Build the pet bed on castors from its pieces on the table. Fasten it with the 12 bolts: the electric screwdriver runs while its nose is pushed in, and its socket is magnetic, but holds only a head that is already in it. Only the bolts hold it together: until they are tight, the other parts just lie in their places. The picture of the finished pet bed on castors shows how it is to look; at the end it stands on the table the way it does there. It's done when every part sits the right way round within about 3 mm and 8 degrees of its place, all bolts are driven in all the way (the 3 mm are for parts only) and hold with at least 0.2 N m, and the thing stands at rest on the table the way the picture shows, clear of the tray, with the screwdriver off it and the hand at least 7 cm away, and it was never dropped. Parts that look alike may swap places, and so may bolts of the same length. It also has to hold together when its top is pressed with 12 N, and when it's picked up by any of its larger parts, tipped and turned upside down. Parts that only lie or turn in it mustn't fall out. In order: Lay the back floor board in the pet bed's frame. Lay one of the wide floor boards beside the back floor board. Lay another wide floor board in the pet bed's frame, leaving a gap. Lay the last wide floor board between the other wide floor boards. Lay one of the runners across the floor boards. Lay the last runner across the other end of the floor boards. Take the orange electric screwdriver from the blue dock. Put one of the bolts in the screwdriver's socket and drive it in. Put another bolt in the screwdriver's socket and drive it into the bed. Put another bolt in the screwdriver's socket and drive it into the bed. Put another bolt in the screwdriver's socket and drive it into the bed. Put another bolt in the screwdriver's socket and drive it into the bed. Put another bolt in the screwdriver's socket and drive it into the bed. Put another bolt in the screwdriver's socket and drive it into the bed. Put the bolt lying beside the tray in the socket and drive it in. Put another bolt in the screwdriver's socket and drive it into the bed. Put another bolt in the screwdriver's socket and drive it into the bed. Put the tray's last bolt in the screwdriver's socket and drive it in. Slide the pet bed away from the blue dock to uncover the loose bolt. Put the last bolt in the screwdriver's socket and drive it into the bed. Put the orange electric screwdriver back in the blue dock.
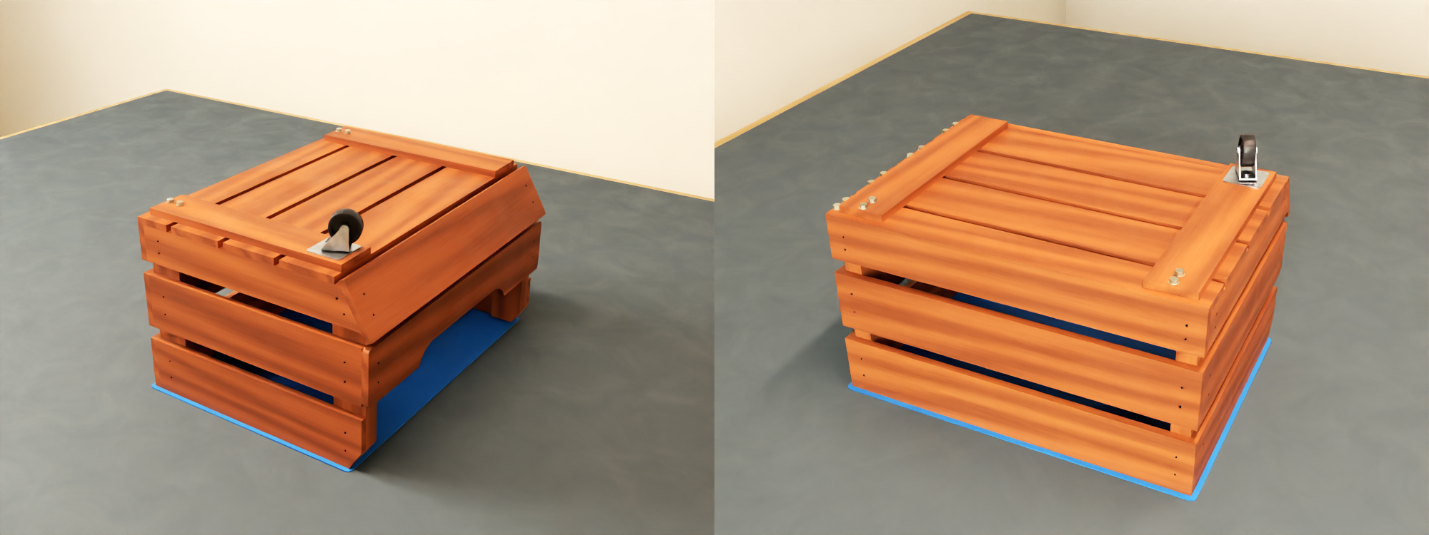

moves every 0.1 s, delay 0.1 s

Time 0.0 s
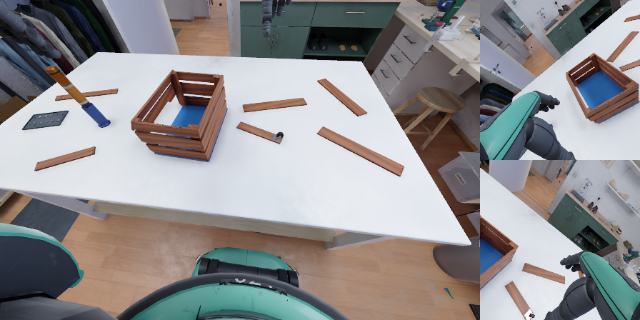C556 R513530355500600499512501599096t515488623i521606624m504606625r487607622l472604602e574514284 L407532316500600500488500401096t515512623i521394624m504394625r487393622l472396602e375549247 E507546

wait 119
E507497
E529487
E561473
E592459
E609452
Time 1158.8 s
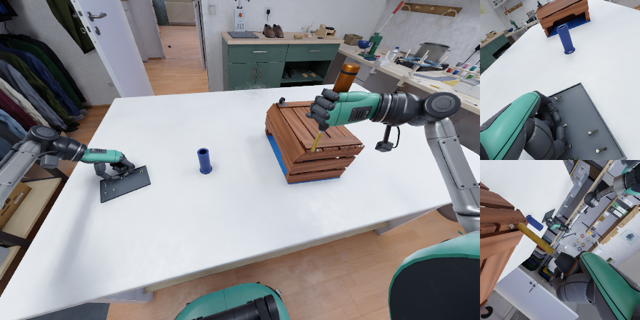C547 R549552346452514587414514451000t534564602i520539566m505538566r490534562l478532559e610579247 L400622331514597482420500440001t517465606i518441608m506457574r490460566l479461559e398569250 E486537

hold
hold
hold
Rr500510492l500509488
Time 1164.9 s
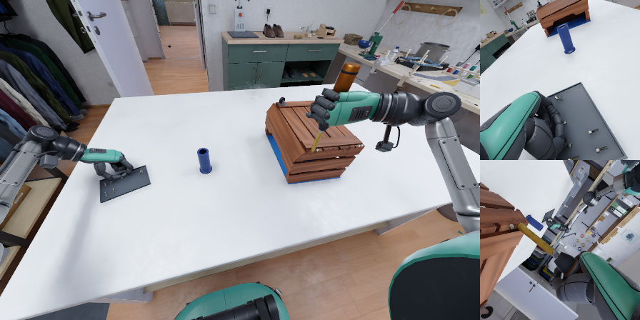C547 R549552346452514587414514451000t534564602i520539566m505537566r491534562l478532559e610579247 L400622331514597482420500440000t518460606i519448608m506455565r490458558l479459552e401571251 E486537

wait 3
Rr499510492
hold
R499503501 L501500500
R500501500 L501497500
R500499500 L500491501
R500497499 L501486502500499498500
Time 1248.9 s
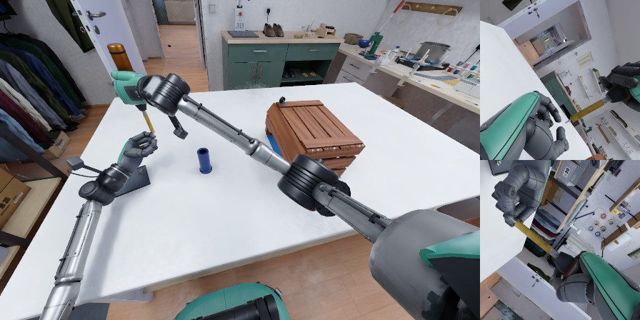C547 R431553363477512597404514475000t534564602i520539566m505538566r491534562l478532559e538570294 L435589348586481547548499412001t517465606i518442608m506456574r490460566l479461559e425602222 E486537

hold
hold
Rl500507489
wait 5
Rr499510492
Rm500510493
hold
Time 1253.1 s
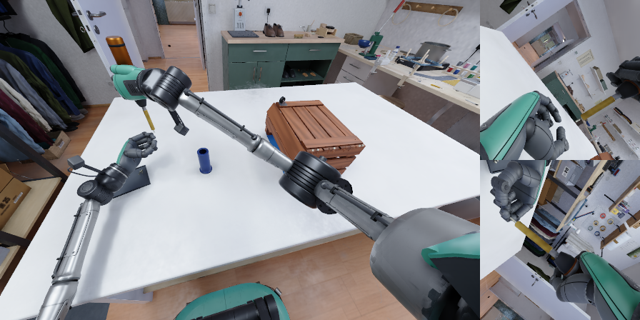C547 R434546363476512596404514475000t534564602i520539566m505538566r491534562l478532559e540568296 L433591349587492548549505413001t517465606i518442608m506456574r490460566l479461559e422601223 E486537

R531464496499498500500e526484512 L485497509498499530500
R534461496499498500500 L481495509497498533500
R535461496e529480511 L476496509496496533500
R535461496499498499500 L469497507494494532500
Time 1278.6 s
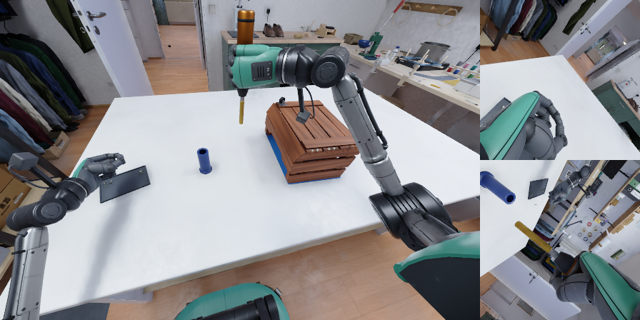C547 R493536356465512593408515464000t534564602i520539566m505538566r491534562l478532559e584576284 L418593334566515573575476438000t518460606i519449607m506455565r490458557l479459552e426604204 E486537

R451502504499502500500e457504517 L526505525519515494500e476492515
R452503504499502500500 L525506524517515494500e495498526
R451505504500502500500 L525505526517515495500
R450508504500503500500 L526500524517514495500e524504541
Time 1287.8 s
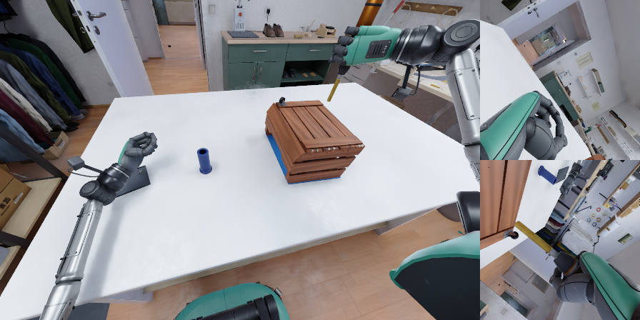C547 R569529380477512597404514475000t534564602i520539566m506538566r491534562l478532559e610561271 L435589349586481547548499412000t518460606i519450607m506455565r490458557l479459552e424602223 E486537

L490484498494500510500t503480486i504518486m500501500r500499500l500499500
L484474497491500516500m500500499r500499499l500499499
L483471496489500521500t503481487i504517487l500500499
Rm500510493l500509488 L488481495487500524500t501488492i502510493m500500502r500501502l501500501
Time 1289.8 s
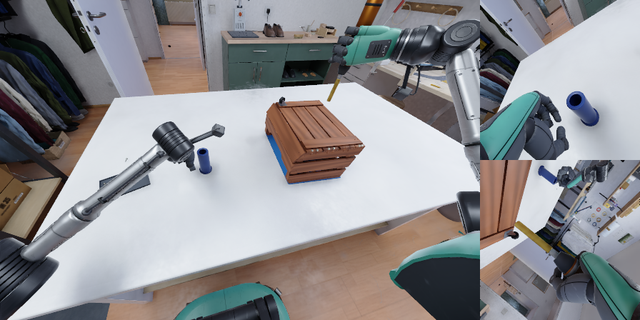C547 R569529380477512597404514475000t534564602i520539566m505537566r491534562l478532559e610561271 L464603332502600502549501413001t518465607i518441608m507457574r490460566l479461560e414579255 E486537

L502501499499500501500
hold
hold
hold
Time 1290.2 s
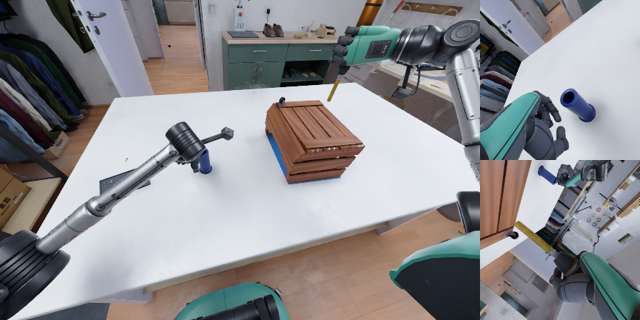C547 R569529380477512597404514475000t534564602i520539566m506537566r491534562l478532559e611561271 L465604331500600500549500413001t518465607i518441608m507457574r490460566l479461560e415579255 E486537

hold
L499499499
hold
hold
hold
hold
hold
hold
hold
Rr498510492
hold
hold
hold
hold
hold
hold
hold
Rr499510493
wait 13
Rr499510492
L500501500
L499503500
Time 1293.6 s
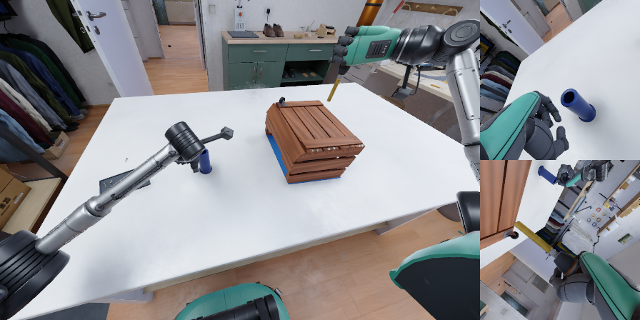C547 R569529380477512597404514475000t534564602i520539566m506537566r491534562l478532559e610561271 L465604331500600500548500413001t518465607i518441608m507457574r490460566l479461560e415579255 E486537

L495503498
L488500495501498500500
L478492491501497499500
L468484487501495499500e476495487
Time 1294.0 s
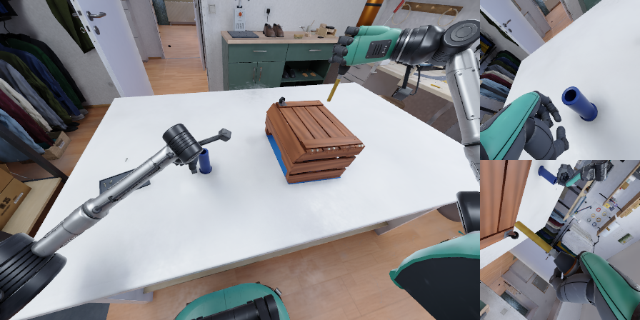C547 R569529380477512597404514475000t534564602i520539566m506537566r491534562l478532559e610561271 L462604330500600501550501413001t518465607i518441608m507457574r490460566l479461560e411580252 E486537

Rr499510493 L462486486502492499500
L461496489502488498500
Rm499510493 L461510493503483497500
L462521498504478497500
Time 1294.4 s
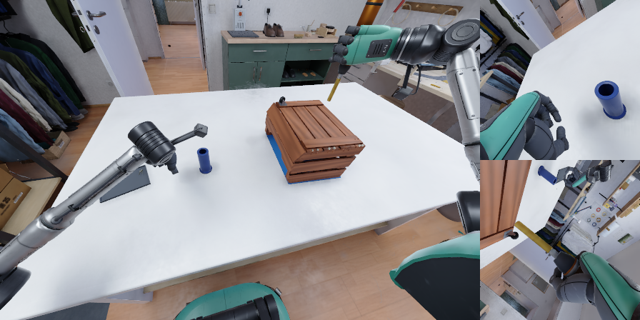C547 R569529380476512596404514475000t534564602i520539566m506537566r491534562l478532559e611560271 L446601326503600504561501421001t518465607i518441608m507457574r490460566l479461560e402579244 E486537

L459523502505475496500
L454518505506474496500e493503485
L451514506506473496500
Rm500510493 L452512507506473496500
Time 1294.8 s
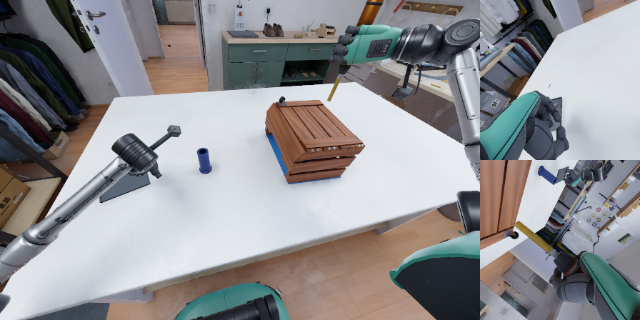C547 R569529380476512597404514475000t534564602i520539566m505537566r491534562l478532559e610560271 L429609327506599513585502448001t518465607i518441608m507457574r490460566l479461560e400582238 E486537

L459512506505477497500
L469512504504483498500
L482511502503490499500
L493508501
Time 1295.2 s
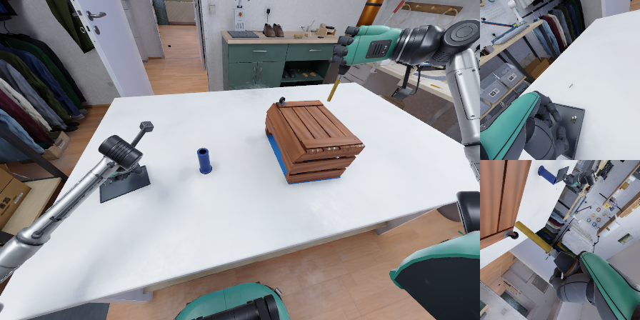C547 R569529380477512597404514475000t534564602i520539566m505537566r491534562l478532559e611561271 L413615330505598521597500475001t518465607i518441608m507457574r490460566l479461560e400583236 E486537

L499504500500499500500
hold
hold
hold
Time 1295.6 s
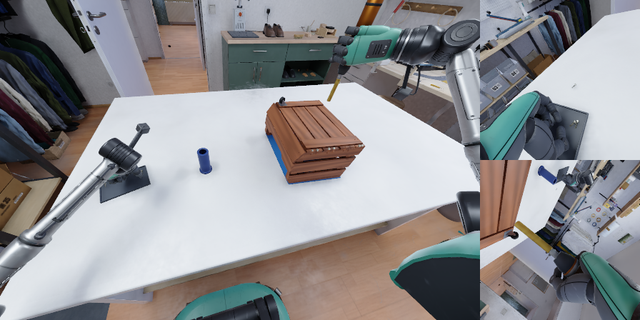C547 R569529380477512597404514475000t534564602i520539566m505537566r491534562l478532559e611561271 L412616330505597522597500477001t518465607i518441608m507457574r490460566l479461560e400583236 E486537

hold
hold
hold
Ri500508490
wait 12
Rm500510493
hold
hold
hold
hold
hold
hold
Ri501507491
hold
hold
hold
hold
hold
hold
hold
hold
L500498499
L500496499500499500500
Rr498510492 L496494497500497501500
L492493495501495502500
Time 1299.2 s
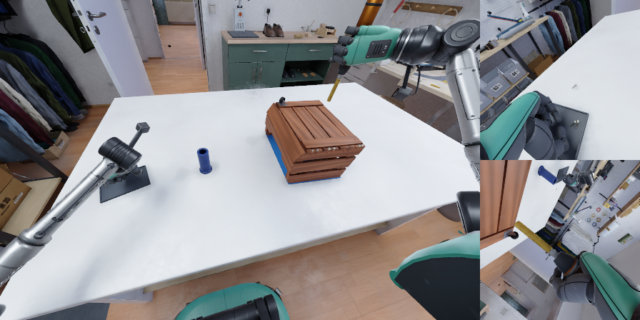C547 R569529380477512597404514475000t534564602i520539566m506537566r491534562l478532559e610561271 L412615330504598522598500479001t518465607i518441608m507457574r490460566l479461560e400583236 E486537

L483493490501490503500e495496498
L475496484500484505500
L470498481500480506500
Ri500508491 L470501481500480506500
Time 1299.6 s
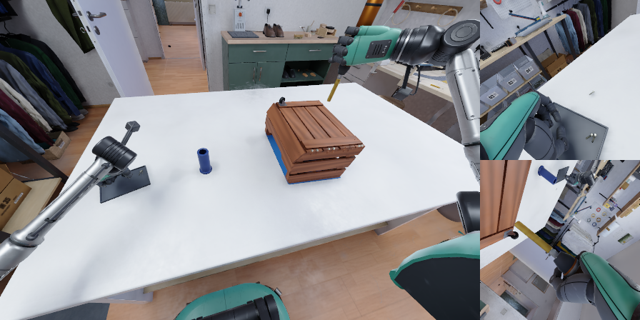C547 R569529380477511597404514475000t534564602i520539566m506537566r490534562l478532559e611561271 L402613324494597522600507499001t518465607i518441608m507457574r490460566l479461560e399583235 E486537

L475503485500484505500
L483505489500489504500
Rr499510493 L492505494
L497505497500498501500
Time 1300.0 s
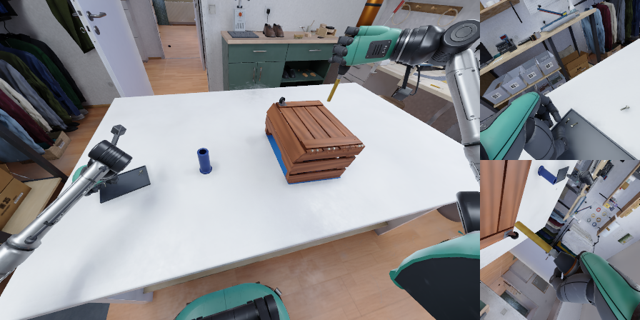C547 R569529380477512597404514475000t534564602i520539566m506537566r490534562l478532559e611561271 L394615319485597521598512516001t518465607i518441608m507457574r490460566l479461560e399583233 E486537

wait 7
Ri501508491l499509488
hold
hold
hold
Rr499510492
Rl500509488
hold
hold
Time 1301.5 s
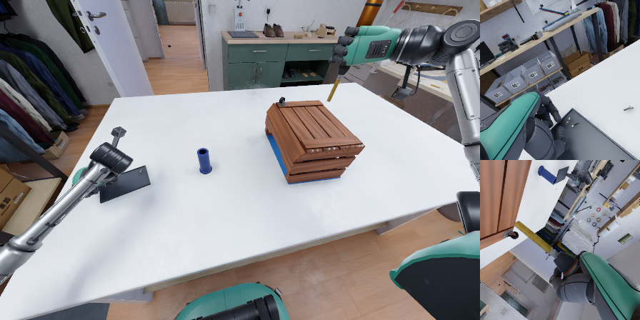C547 R569529380477512597404514475000t534564602i520539566m506537566r491534562l478532559e611561271 L394616319484597521598512517001t518465607i518441608m507457574r490460566l479461560e399583233 E486537

hold
Rr499510493
Rm499510494
hold
hold
hold
hold
Rm500510493
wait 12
L499501502500502498500
L498503506500504497500
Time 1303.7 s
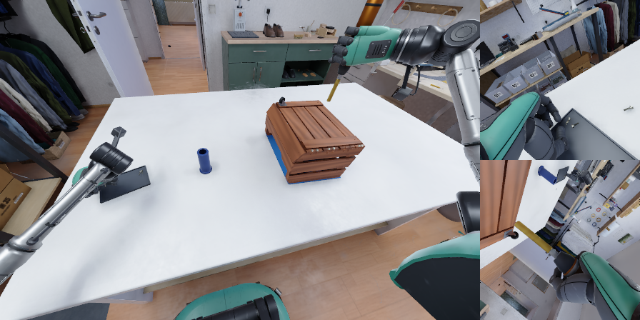C547 R569529380477512597404514475000t534564602i520539566m505538566r491534562l478532559e610561271 L394616320486597521598511515001t518465607i518441608m507457574r490460566l479461560e399583233 E486537

Rm500510493 L497505509500506495500
L497507512501508494500e495496499
L497508511501508494500
L497507510501508494500
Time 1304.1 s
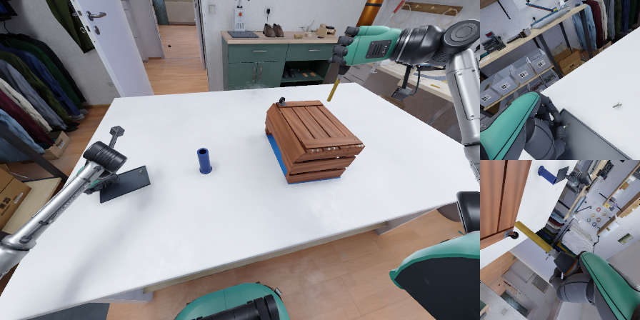C547 R569529380477512597404514475000t534564602i520539566m506537566r491534562l478532559e611561271 L393619324495597522600504506001t518465607i518441608m507457574r490460566l479461560e397582233 E486537

L498506507
L499506502500502498500
L501505500
L501504499
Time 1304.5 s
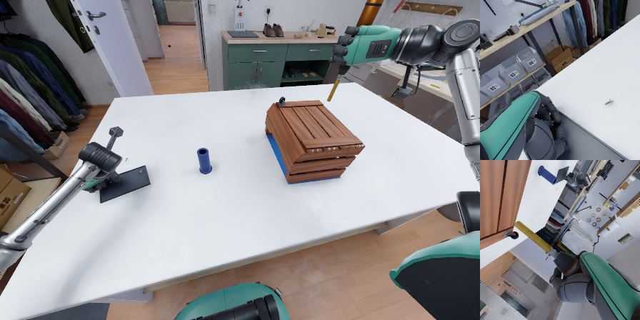C547 R569529380477512597404514475000t534564602i520539566m506537566r491534562l478532559e611561271 L393622326500598522600500501001t518465607i518441608m507457574r490460566l479461560e397582232 E486537

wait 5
Lt499501500
hold
hold
hold
hold
Lt500496500i500505500
hold
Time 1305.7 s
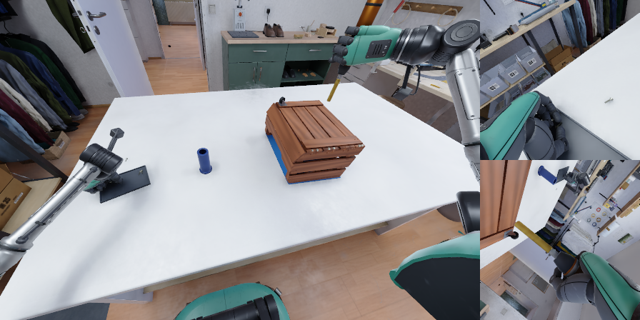C547 R569529380477512597404514475000t534564602i520539566m506537566r491534562l478532559e610561271 L393622326500597522600500501000t517464606i518442608m507457574r490460566l479461560e397583232 E486537

hold
Lt500498500i500505500
hold
Lt500497500i500503500
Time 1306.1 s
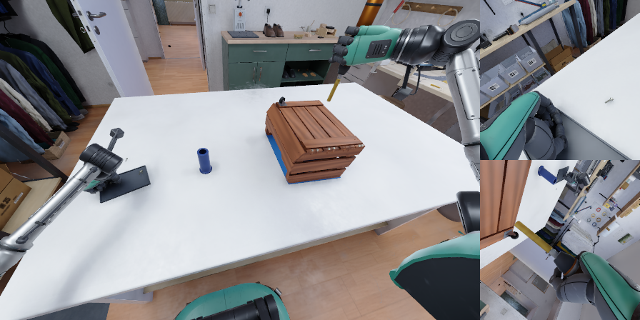C547 R569529380477512597404514475000t534564602i520539566m506537566r491534562l478532559e610561271 L393622326500597522600500501000t517461606i519448608m507457574r490460566l479461560e397583232 E486537

Lt500501500i500501500
Lt501498498i501503498m500500499r500500499l500500499
Lt501497498i501504497m500500497r500500497l501500497
hold
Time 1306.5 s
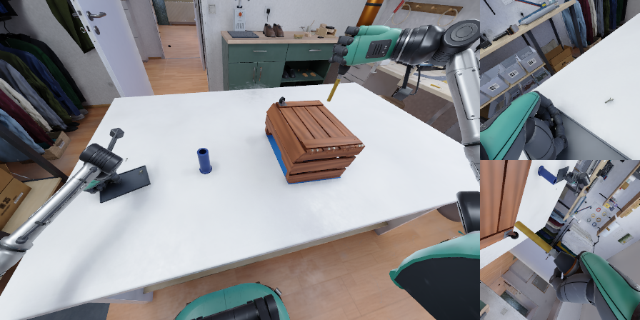C547 R569529380477512597404514475000t534564602i520539566m506537566r491534562l478532559e611561271 L393622326500597522600500501000t518461606i519448608m507457573r490460565l479461559e397583232 E486537

Ri500508490 Lm500500497r500500497
Lm500500497r500500497l500500497
Lm500500497
Lm500500497r500500497
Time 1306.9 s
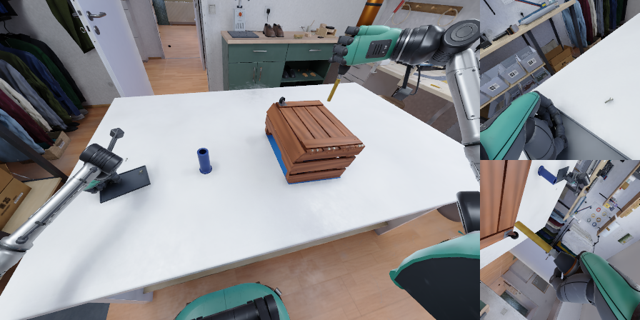C547 R569529380477512597404514475000t534564602i520539566m506537566r491534562l478532559e610561271 L393622326500597522600500501000t518461606i519448608m507457569r490460561l479461555e397583232 E486537

Lm500500497r500499497l500499498
Lm500500497e525523497
Rr498510492 Lm500499498
Lm500499498r500499499l500499499
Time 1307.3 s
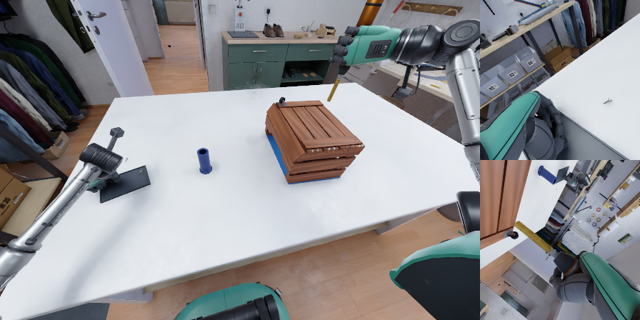C547 R569529380477512597404514475000t534564602i520539566m506537566r491534562l478532559e610561271 L393622326501597522600499501000t518461606i519448608m507456565r490459558l479460553e404588232 E486537

hold
L499500500
hold
hold
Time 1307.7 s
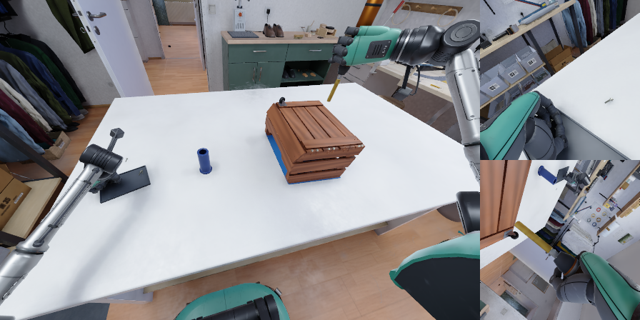C547 R569529380477512597404514475000t534564602i520539566m506537566r490534562l478532559e611561271 L393622326500597522600500501000t518461606i519448608m507455564r490458558l478459552e404588232 E486537

Rr499510493
hold
L500499500
L500497500
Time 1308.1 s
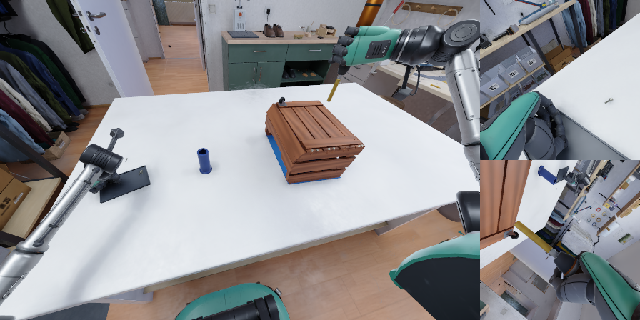C547 R569529380477512597404514475000t534564602i520539566m506537566r490534562l478532559e610561271 L393622326500597522600500501000t518461606i519448608m507455564r490458558l478459552e404588232 E486537

L501494499
L503491499500501501500
L509492499500502503500
Ri501508491 L513495499500502504500
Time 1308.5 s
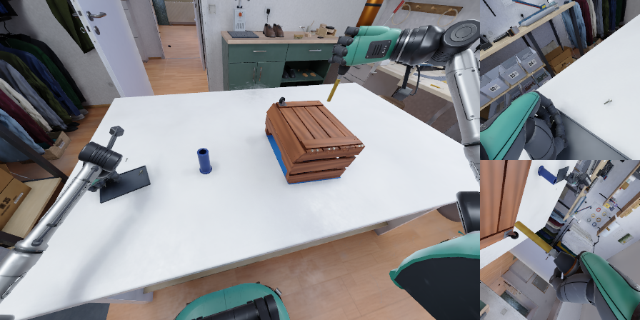C547 R569529380477512597404514475000t534564602i520539566m506537566r490534562l478532559e611561271 L395619326498597522600502500000t518461606i519448608m507455564r490458558l478459552e404588232 E486537

L513501499500502504500
L509505499500502503500
L505507499
L501505499t500498499i500502499
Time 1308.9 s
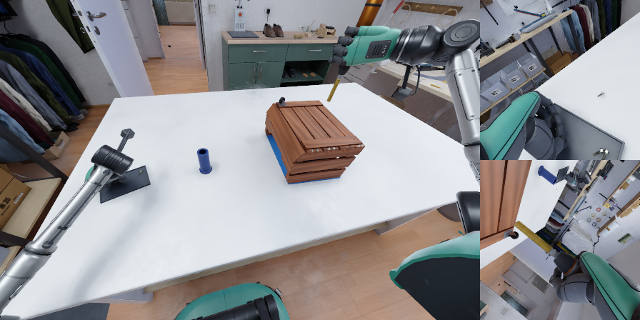C547 R569529380477512597404514475000t534564602i520539566m506537566r490534562l478532559e610561271 L399621326495597522600506497000t518461606i519448608m507455564r490458558l478459552e405589232 E486537

Lt500499500i500501500
Lt500501500i500499500
L500500500t500502500i500498500
Rr499510493
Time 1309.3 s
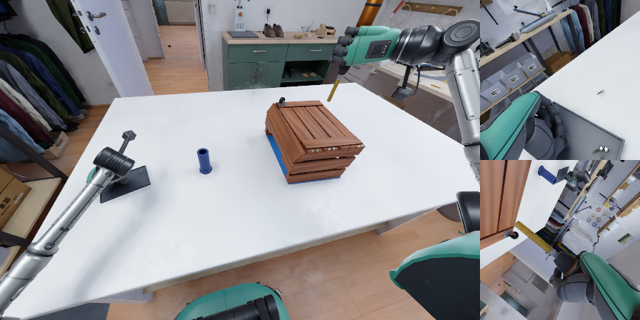C547 R569529380477512597404514475000t534564602i520539566m506537566r490534562l478532559e610561271 L399622325495597522600506497000t518462606i519448608m507455564r490458558l478459552e405589232 E486537

Lt500501500i500497500m500501503r500500502l500500502
Li500496500m500500506l501502503
Li499497500m500501507r500501506l500502505
Lt500501500i499498500m499500506l500501504
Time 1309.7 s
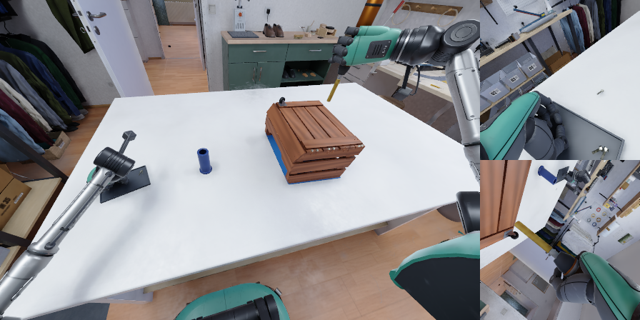C547 R569529380477512597404514475000t534564602i520539566m506537566r491534562l478532559e610561271 L399622326495597522600506497000t518463606i519443608m507456569r490459561l479461555e405589232 E486537

Lm499500504r500501505l500500503
hold
L500499499m500500502l500500502
L500497499
